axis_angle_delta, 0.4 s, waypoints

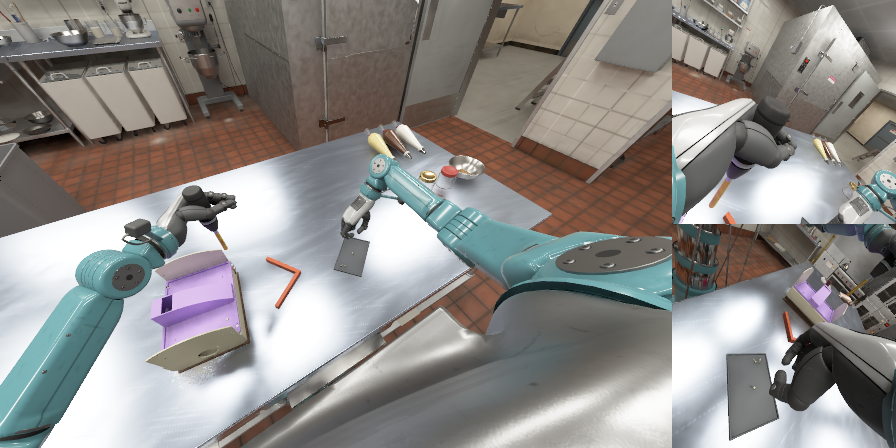R 459 -319 114, -7 0 -100, 0 100 0, 3, tips 18 33 107, 19 60 108, 6 43 74. L 543 -27 334, 3 -97 -24, -100 -2 -5, 0, tips 15 -43 122, 21 -47 125, 5 -40 122. Base. Head -31 49. Camera 112 -40 672, 56 -34 -75, -52 -86 0

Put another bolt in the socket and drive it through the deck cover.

right position: -0.1 0.0 -0.1; rotation: -0.14 0.15 0.98 3.8; gripper: 0.4; thumb: 0.0 0.0 0.0; index: 0.0 0.0 0.0; middle: 0.0 0.0 0.0
left position: 0.0 0.0 0.1; rotation: 0.99 -0.14 0.00 0.3; thumb: 1.2 -3.0 -1.7; index: -0.4 3.4 -2.4; middle: 0.0 0.7 -0.5
base: 0.0 0.0 0.0
head: 0.2 0.0
